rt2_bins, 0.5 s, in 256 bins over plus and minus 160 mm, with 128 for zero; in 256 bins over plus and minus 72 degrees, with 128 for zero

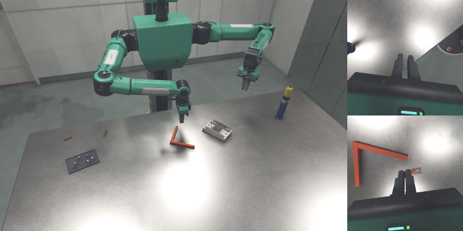R 518 -5 67, 0 -1 -100, -100 8 0, 4. L 434 401 152, 0 0 -100, -81 -58 1, 11. Base. Camera 1457 -287 943, -74 19 -65, 25 97 -1

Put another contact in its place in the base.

0 157 208 139 128 127 171 245 128 128 128 128 128 128 230 128 128 128
